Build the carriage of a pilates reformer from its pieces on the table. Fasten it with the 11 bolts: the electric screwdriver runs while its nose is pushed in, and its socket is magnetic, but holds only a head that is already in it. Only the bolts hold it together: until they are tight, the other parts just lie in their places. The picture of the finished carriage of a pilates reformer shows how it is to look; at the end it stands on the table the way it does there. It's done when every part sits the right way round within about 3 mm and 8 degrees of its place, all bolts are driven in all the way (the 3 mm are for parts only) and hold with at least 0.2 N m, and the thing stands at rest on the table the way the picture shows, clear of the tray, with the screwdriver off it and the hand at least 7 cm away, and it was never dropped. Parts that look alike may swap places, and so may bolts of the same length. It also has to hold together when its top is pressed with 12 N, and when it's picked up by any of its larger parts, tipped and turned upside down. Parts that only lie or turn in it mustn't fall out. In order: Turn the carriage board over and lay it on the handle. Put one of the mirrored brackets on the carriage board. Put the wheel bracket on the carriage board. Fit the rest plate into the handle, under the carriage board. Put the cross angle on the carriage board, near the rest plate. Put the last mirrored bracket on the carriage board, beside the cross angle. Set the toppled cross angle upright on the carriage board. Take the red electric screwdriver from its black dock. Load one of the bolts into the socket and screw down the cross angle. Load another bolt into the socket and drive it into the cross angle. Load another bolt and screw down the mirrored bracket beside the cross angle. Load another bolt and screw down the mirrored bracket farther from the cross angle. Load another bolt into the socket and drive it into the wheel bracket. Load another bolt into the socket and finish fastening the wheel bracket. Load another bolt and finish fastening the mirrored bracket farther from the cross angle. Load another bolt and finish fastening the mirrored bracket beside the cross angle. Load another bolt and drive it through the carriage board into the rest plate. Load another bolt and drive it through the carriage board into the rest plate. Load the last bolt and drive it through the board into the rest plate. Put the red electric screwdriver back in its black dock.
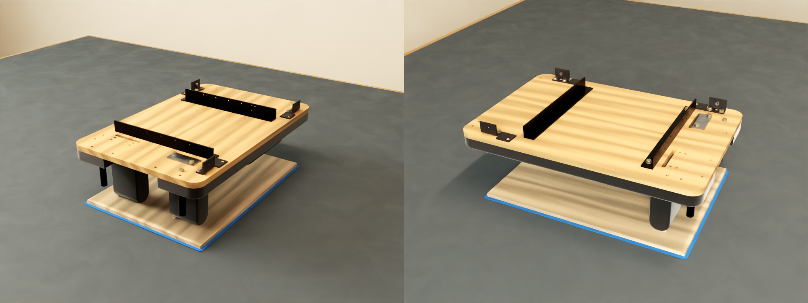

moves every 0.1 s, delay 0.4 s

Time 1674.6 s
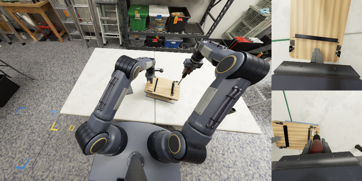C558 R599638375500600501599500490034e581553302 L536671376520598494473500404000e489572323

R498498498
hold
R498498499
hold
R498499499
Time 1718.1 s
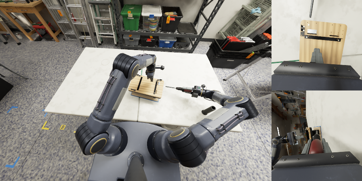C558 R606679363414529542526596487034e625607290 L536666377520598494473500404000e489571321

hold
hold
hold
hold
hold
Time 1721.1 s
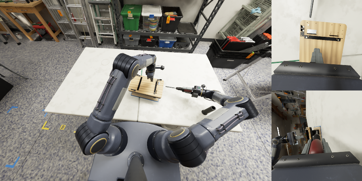C558 R606679363414529542526596487034e625607290 L536666377520598494473500404000e489571321

hold
hold
hold
hold
hold
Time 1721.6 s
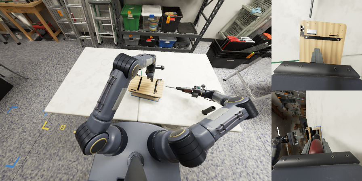C558 R606679363414529542526596487034e625607290 L536666377520598494473500404000e489571321

hold
hold
hold
hold
hold
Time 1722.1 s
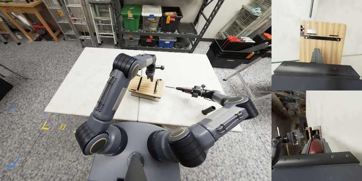C558 R606679363414529542526596487034e625607290 L536666377520598494473500404000e489571321

hold
hold
hold
hold
hold
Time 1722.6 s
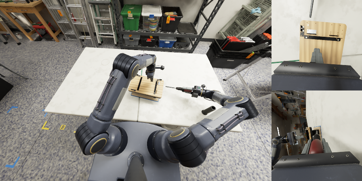C558 R606679363414529542526596487034e625607290 L536666377520598494473500404000e489571321

hold
hold
hold
hold
hold
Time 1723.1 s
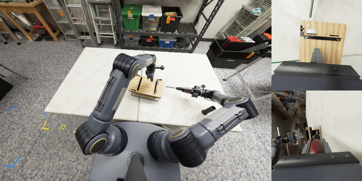C558 R606679363414529542526596487034e625607290 L536666377520598494473500404000e489571321

hold
hold
hold
hold
hold
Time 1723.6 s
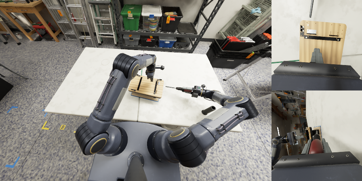C558 R606679363414529542526596487034e625607290 L536666377520598494473500404000e489571321

hold
hold
hold
hold
hold
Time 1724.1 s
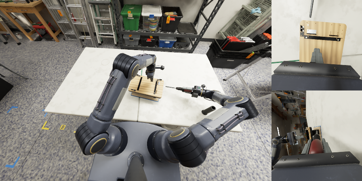C558 R606679363414529542526596487034e625607290 L536666377520598494473500404000e489571321

hold
hold
hold
hold
hold
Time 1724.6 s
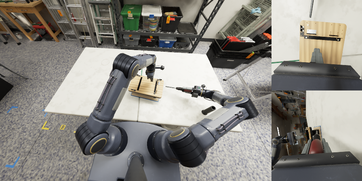C558 R606679363414529542526596487034e625607290 L536666377520598494473500404000e489571321

hold
hold
hold
hold
hold
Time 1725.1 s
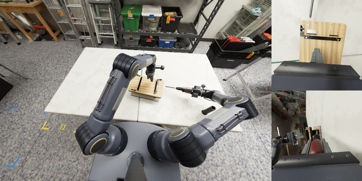C558 R606679363414529542526596487034e625607290 L536666377520598494473500404000e489571321

hold
hold
hold
hold
hold
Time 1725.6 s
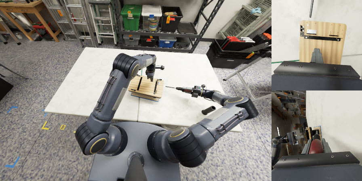C558 R606679363414529542526596487034e625607290 L536666377520598494473500404000e489571321

hold
hold
hold
hold
hold
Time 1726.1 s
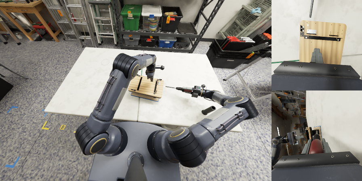C558 R606679363414529542526596487034e625607290 L536666377520598494473500404000e489571321

hold
hold
hold
hold
hold
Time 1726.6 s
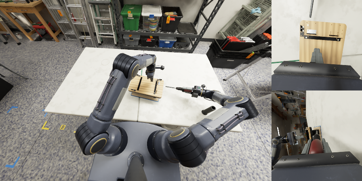C558 R606679363414529542526596487034e625607290 L536666377520598494473500404000e489571321

hold
hold
hold
hold
hold
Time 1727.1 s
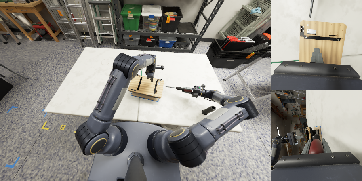C558 R606679363414529542526596487034e625607290 L536666377520598494473500404000e489571321

hold
hold
hold
hold
hold
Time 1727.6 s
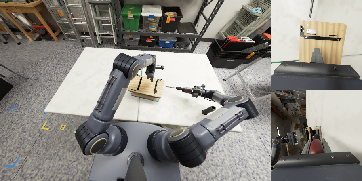C558 R606679363414529542526596487034e625607290 L536666377520598494473500404000e489571321

hold
hold
hold
hold
hold
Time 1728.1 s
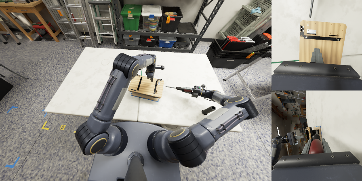C558 R606679363414529542526596487034e625607290 L536666377520598494473500404000e489571321

hold
hold
hold
hold
hold
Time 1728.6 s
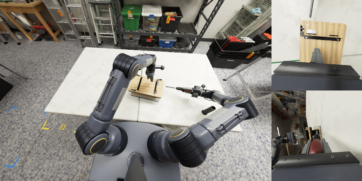C558 R606679363414529542526596487034e625607290 L536666377520598494473500404000e489571321

hold
hold
hold
hold
hold
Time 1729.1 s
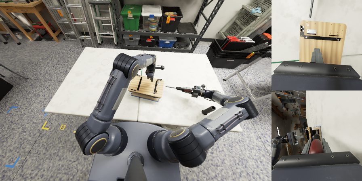C558 R606679363414529542526596487034e625607290 L536666377520598494473500404000e489571321

hold
hold
hold
hold
hold
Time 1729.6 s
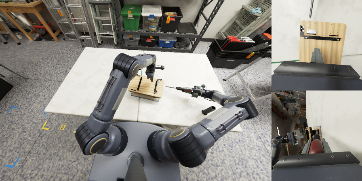C558 R606679363414529542526596487034e625607290 L536666377520598494473500404000e489571321

hold
hold
hold
hold
hold
